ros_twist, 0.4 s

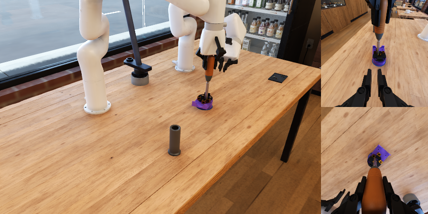R 427 29 221, 1 -1 -100, -58 -82 0, 34. L 402 195 152, 23 -86 -45, -97 -26 1, 13. Camera 1011 -902 645, -59 62 -51, 73 69 0

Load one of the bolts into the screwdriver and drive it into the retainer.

right_twist: {linear: {x: 0.000, y: 0.000, z: -0.002}, angular: {x: 0.00, y: 0.00, z: 0.00}}
right_gripper: {position: 0.000}
left_twist: {linear: {x: 0.000, y: 0.000, z: 0.000}, angular: {x: 0.00, y: 0.00, z: 0.00}}
left_gripper: {position: 0.014}
